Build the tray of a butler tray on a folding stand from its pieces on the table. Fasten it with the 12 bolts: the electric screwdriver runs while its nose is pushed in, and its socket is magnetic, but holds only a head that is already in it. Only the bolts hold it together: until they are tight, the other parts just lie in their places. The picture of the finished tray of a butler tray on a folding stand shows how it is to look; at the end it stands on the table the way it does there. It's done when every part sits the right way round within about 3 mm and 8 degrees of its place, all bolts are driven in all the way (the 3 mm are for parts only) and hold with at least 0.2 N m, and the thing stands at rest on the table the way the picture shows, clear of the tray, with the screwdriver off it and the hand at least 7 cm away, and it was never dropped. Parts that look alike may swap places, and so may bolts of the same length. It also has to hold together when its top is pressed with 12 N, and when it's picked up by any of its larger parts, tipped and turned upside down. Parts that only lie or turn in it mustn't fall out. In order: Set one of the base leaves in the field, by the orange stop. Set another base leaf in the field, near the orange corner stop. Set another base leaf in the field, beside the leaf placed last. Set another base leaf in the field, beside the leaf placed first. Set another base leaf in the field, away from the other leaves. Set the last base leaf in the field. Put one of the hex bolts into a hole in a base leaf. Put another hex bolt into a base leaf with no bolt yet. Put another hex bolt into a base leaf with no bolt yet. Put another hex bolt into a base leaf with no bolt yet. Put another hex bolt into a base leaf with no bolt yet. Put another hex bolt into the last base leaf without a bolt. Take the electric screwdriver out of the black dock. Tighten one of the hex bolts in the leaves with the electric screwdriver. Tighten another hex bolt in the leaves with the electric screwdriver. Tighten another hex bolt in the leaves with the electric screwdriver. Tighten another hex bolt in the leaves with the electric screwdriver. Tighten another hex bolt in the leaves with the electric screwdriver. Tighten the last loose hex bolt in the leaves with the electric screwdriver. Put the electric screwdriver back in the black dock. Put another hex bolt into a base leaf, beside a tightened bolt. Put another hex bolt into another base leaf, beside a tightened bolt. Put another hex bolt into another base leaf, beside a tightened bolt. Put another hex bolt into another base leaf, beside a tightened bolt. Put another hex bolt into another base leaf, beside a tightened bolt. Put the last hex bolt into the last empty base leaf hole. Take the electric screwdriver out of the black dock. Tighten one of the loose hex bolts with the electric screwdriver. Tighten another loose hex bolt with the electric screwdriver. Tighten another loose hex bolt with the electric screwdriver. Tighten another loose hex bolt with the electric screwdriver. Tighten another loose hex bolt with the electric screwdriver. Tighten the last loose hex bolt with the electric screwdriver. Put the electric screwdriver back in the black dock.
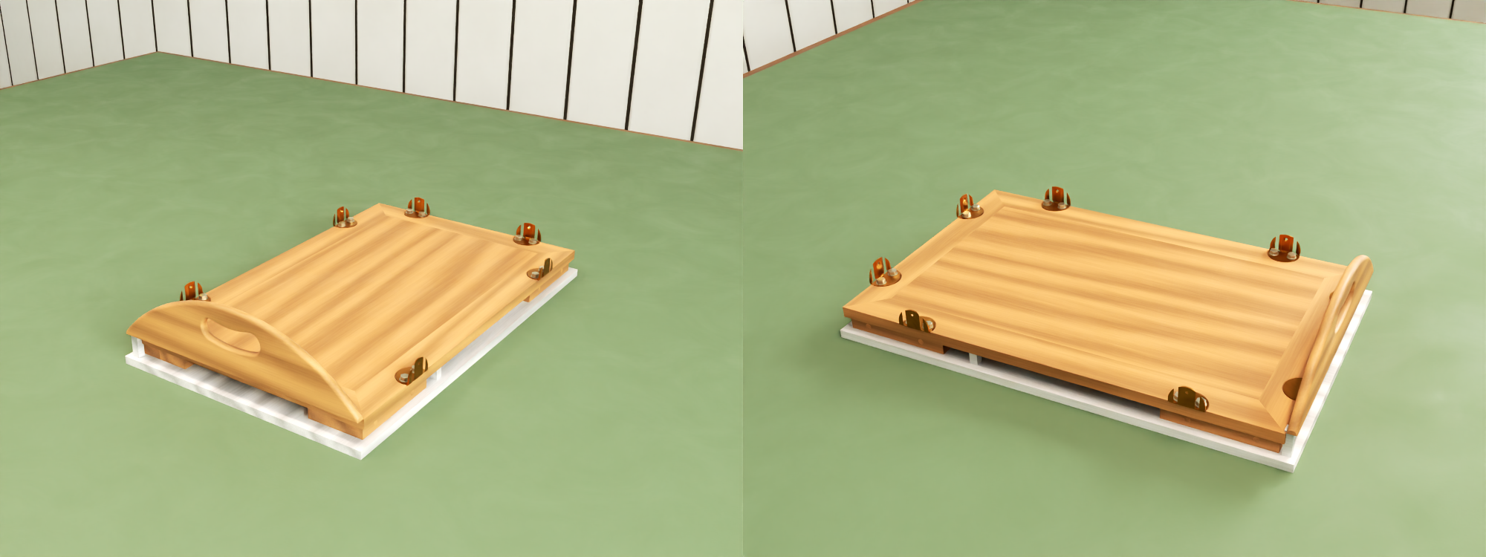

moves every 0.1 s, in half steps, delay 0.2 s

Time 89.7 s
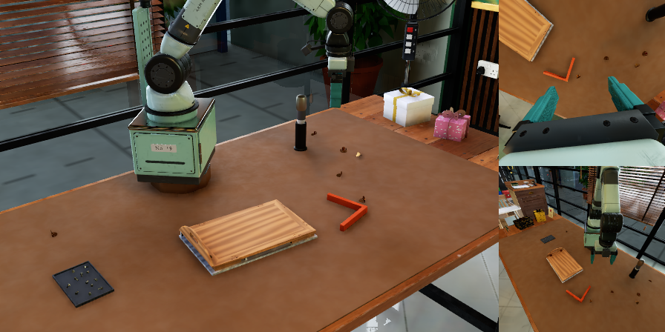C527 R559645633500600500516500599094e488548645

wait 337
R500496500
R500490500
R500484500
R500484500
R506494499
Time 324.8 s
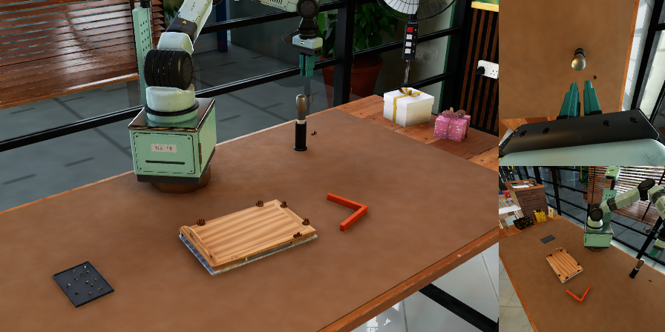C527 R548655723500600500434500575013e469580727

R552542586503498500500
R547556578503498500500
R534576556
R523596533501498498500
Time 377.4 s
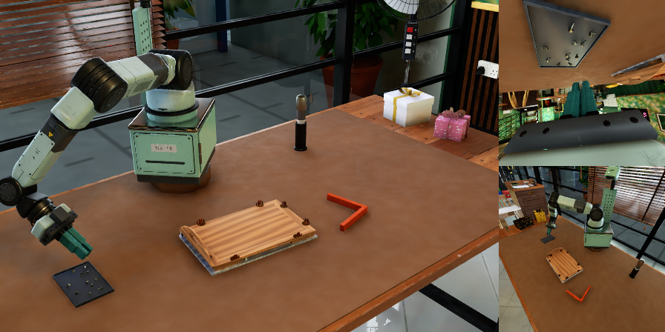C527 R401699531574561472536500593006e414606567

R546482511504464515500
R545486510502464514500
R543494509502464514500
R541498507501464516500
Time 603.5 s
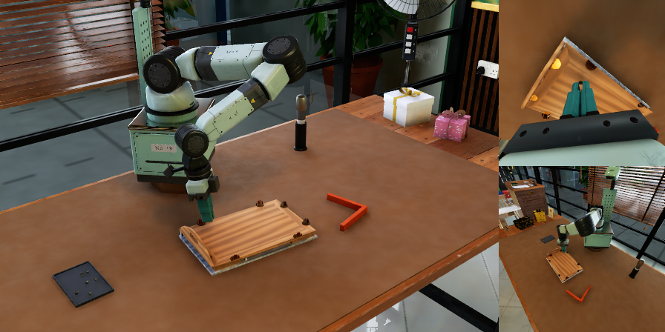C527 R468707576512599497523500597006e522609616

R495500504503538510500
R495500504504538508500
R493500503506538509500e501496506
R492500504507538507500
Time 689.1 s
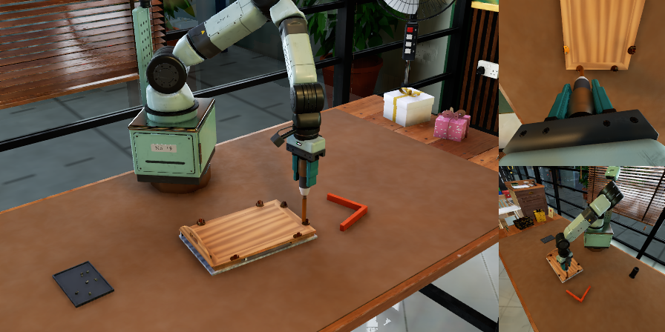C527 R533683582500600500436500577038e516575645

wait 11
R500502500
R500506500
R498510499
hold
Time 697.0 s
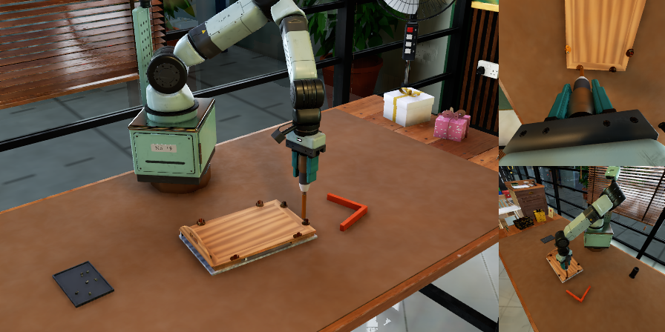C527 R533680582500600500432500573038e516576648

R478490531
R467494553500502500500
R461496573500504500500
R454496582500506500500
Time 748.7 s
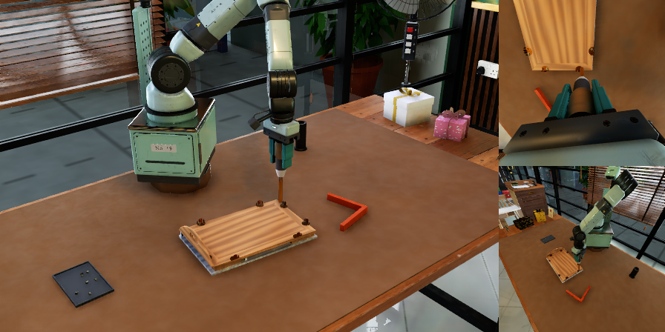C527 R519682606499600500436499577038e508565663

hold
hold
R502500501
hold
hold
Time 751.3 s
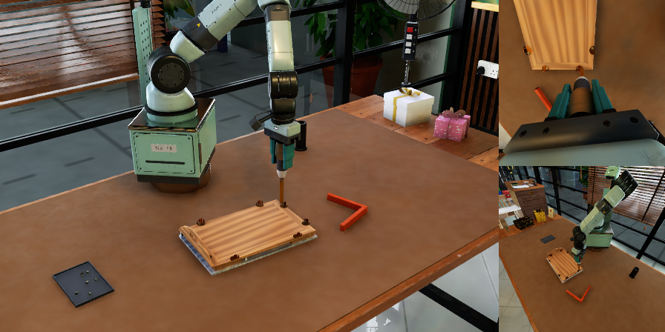C527 R519682606499600500436499577038e508566663

R500502500
hold
hold
hold
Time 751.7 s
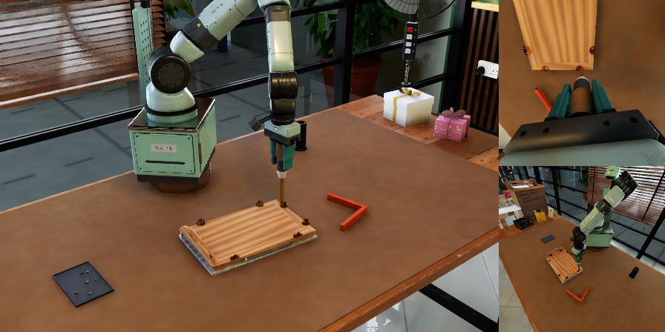C527 R519683606499600500436499577038e508566662

hold
hold
R500500500
hold
R500502500
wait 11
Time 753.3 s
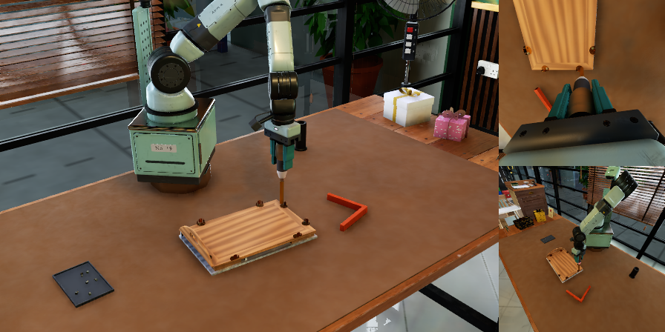C527 R519683606499600500436499577038e508566663

hold
R500500500
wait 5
R503500500
hold
R500500500
hold
hold
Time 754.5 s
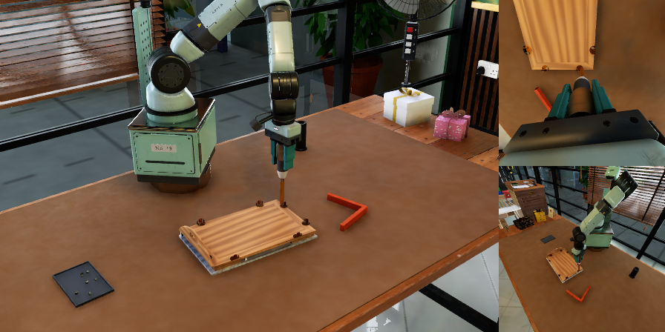C527 R520683606499600500436499577038e509566663

Re496494492
hold
hold
hold
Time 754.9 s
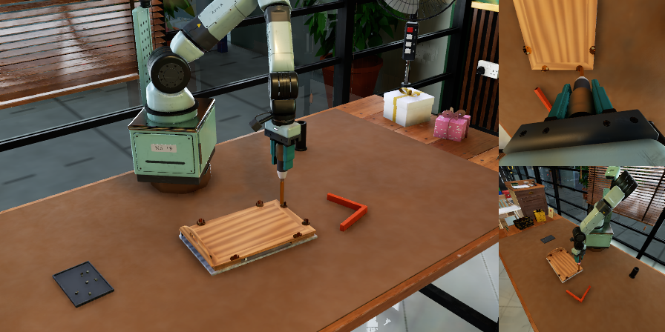C527 R520683606499600500436499577038e508565662

hold
hold
R500500500
R500502500
hold
hold
hold
R500500500
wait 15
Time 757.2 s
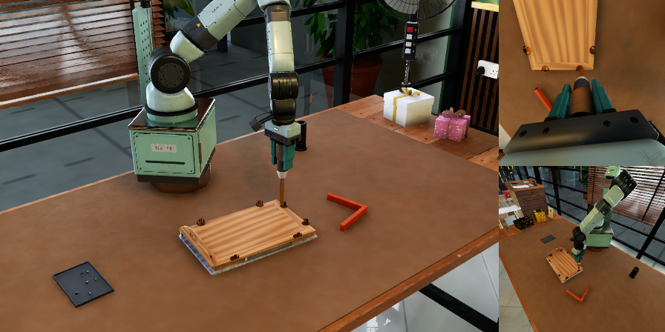C527 R520683606499600500436499577038e508565662

hold
hold
R500502500
R500504500
hold
R500504500
R500504500
R500506500
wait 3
R500504500
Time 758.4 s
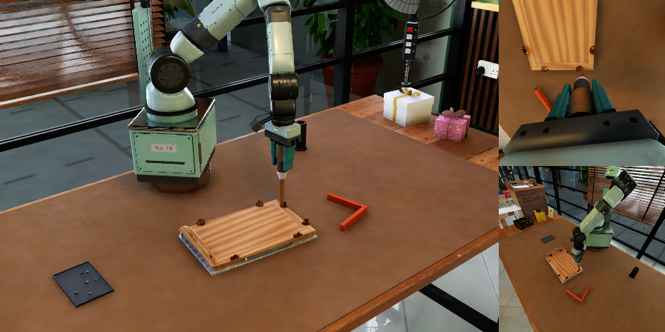C527 R520683606499600500436499577038e508565661

hold
R500504500
R500506500
hold
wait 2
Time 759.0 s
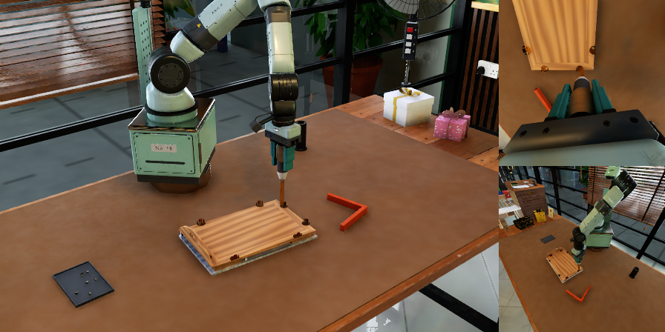C527 R520684606499600500436499577038e508566661

hold
hold
hold
hold
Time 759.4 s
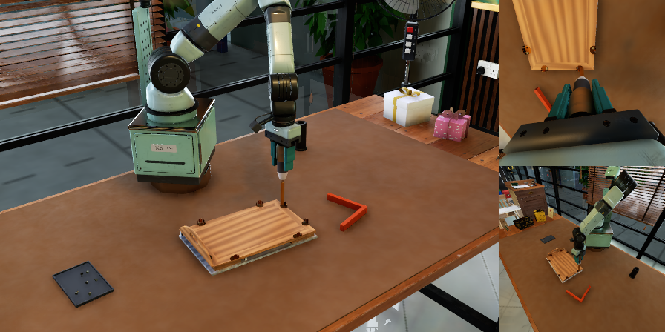C527 R520684606499600500436500577037e509566661

hold
hold
hold
hold
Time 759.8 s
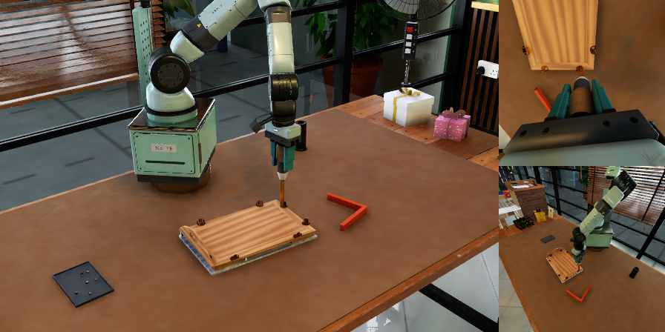C527 R520684606499600500436500577037e509566661

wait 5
R500506500
hold
hold
R499506502
hold
hold
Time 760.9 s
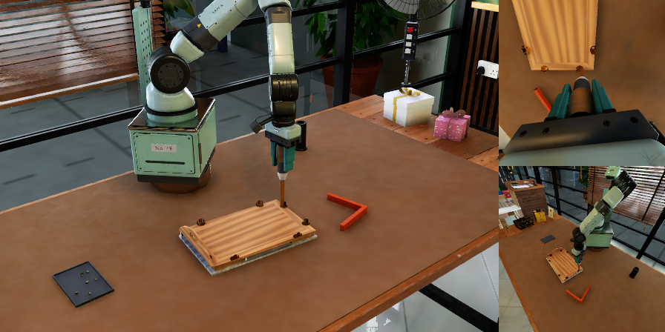C527 R520684606499600500436499577037e509566661

R500506500
hold
hold
R500506500
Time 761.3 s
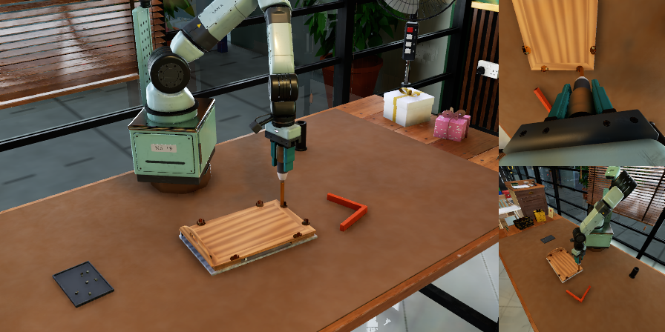C527 R520684606499600500436500576037e509566661

hold
R500506500
R499506502
hold
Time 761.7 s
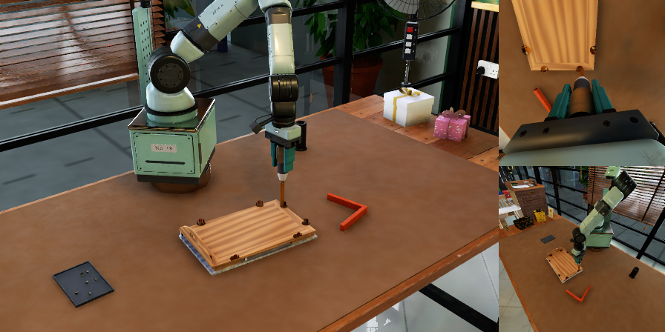C527 R520684606499600500436499576037e509566661

R500506500
R500506500500500500500
hold
R499506502
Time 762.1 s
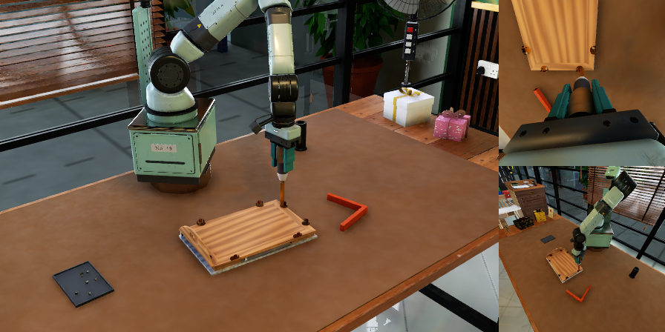C527 R520685606499600500436499576037e509566661

hold
R500506500
R500506500
hold
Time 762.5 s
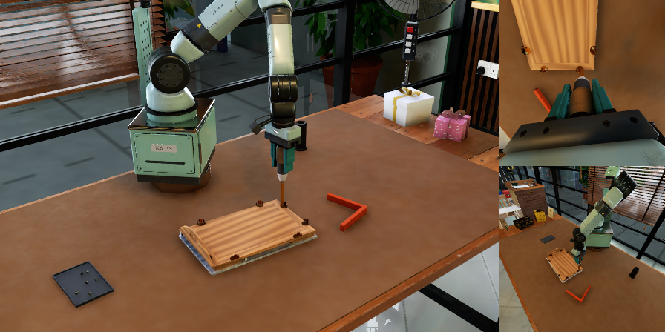C527 R520685606500600500436500577037e509566661

R500506500
hold
R500508500
hold
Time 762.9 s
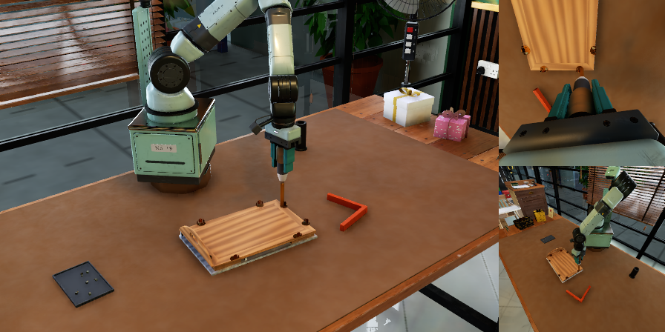C527 R520685606499600500436500576037e509566661

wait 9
R500504500
R500502500500494500500
R500496500500490500500
R499484502498492499500
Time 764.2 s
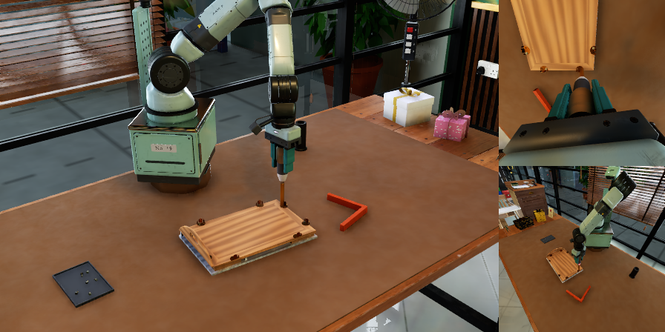C527 R520685606499600500435499576037e509566660

R499474502
R500476500
R502486501
hold
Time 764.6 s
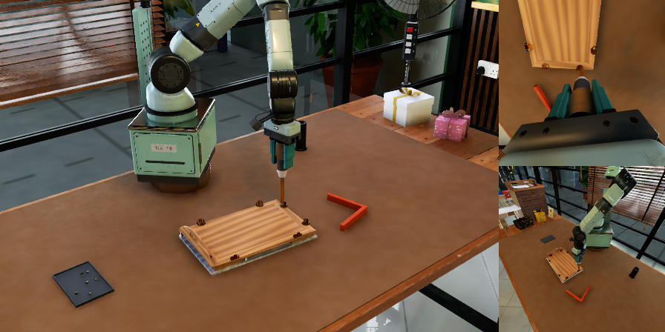C527 R520681606500600500432500573037e507564661

R500498500
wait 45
R500496500
R498494499
R498490499500498500500
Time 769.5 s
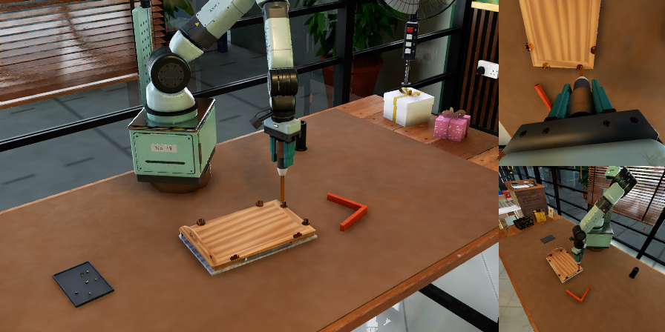C527 R520680606500600500432500573037e506563662

R496486499502496501500
R491482499500492500500
R486488495500484500500
R483494496500476500500
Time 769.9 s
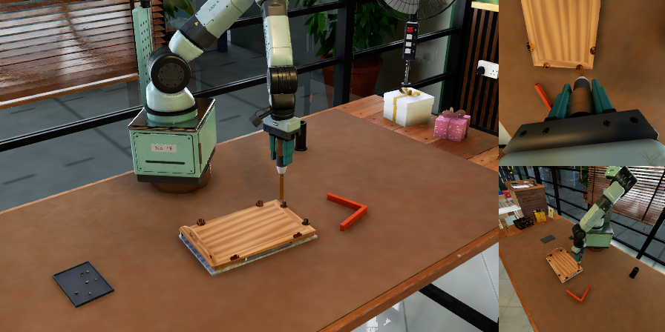C527 R519678606500600500430500571037e504561662

R482498497500470500500
R482496497500464500500
R481498496500462500500
R483498496500460500500
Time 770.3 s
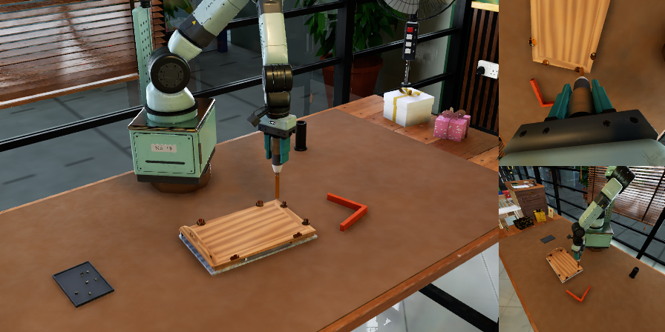C527 R516677605500600500418500558037e502559660

R485498497500462500500
R485496497500460500500e480482476
R487496498500462500500
R487496498500462500500
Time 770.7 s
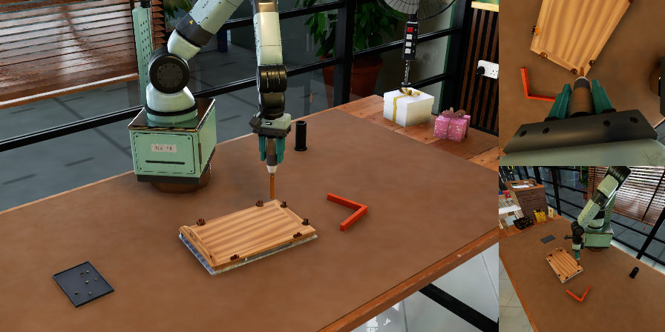C527 R512677604500600500405500532037e499556656

R487498498500460500500
R487498498500460500500
R487498498500462500500
R487498498500462500500
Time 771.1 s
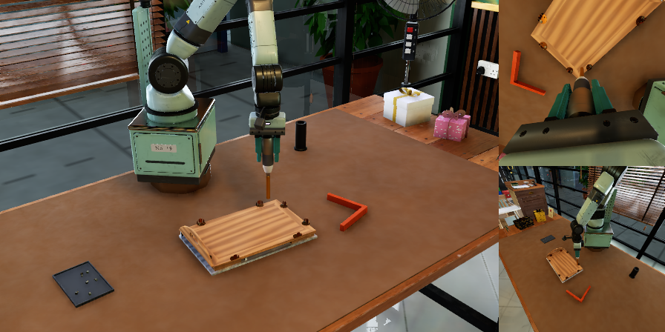C527 R509677604500600500400500504037e496553651

R487498498500462500500
R487498498500462500500
R487498498500462500500
R485498497500462500500
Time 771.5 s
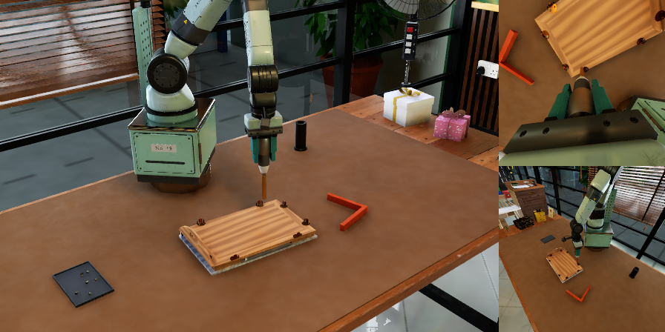C527 R507677604500600500403500476037e492551648

R482498497500462500500
R482498497500464500500
R484500498500468500500
R487506501500476500500
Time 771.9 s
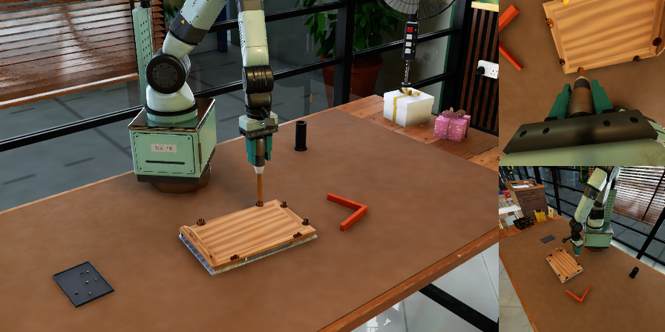C527 R503677603500600500415500447037e488548643

R489516502500484500500
R495520504500490500500
R498518503
R498512503
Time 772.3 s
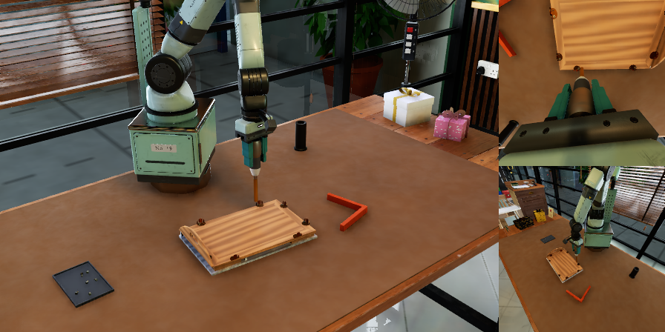C527 R501679603500600500423500436037e487548640

R497506500
hold
hold
hold
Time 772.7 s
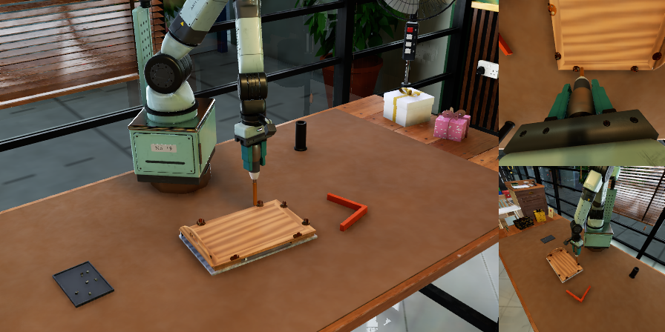C527 R500682604500600500423500436037e489550638

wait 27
R502498501
R506498502
R508498503
R509498504
R508498506
R508498506
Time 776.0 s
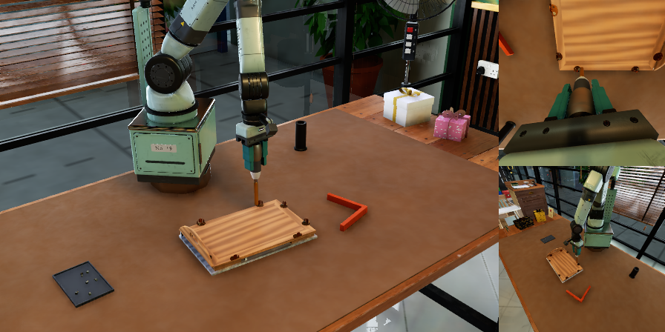C527 R501682604500600500423500436037e489550639

R505500503
R503500502
hold
R500498503
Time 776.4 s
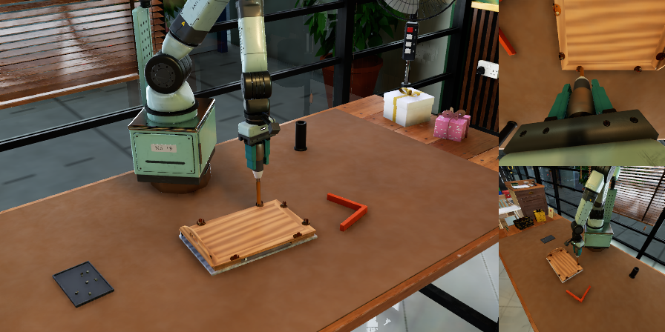C527 R503682605500600500423500436037e490550640

hold
R499500502
hold
hold
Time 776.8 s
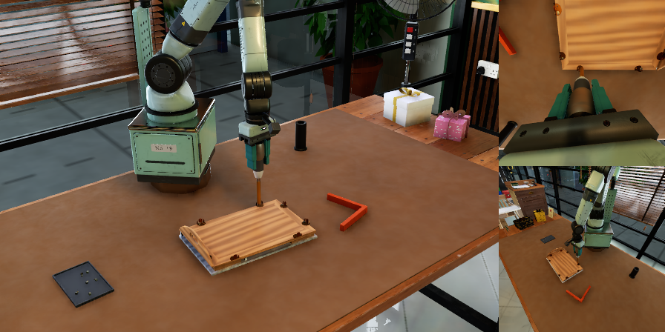C527 R503682605500600500423500436037e490550640

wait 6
R499498502
hold
hold
hold
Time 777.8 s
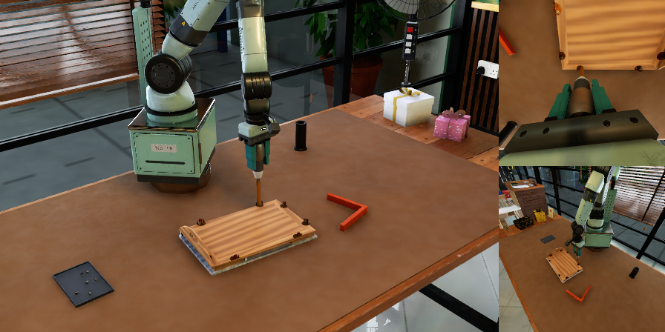C527 R503682606500600500423500436037e490550640

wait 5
R500500500
R500502500
hold
R500502500
R500502500
hold
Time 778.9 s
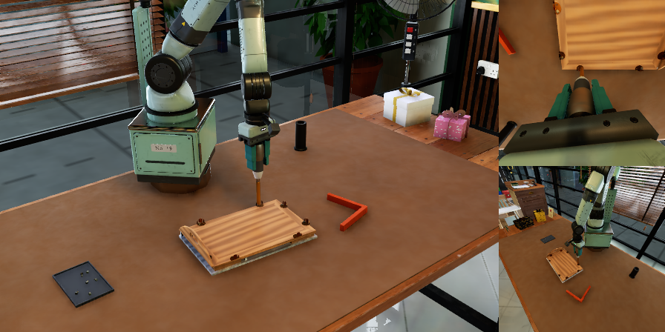C527 R503682606500600500423500436037e490550640

R500502500
hold
R500500500
hold
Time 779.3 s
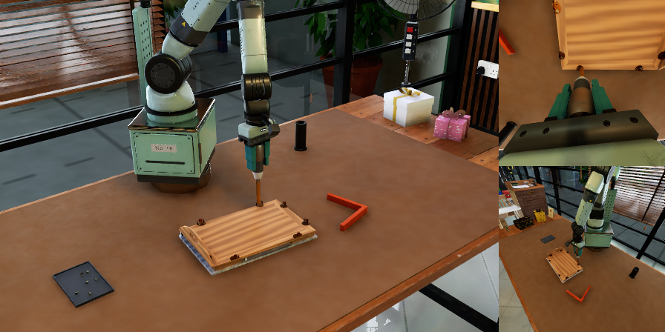C527 R503683606500600500423500436037e491550639

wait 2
R500502500
hold
R500500500
hold
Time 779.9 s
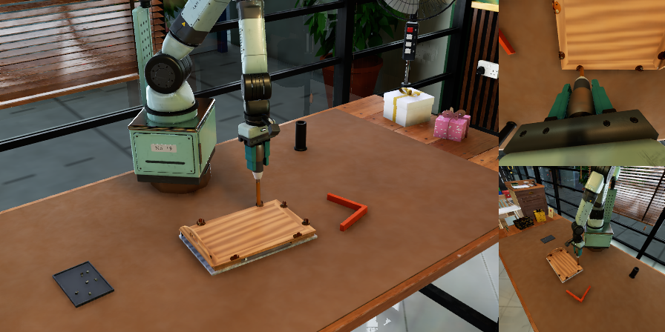C527 R503683606500600500423500436037e490550639

hold
hold
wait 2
Re512506514
hold
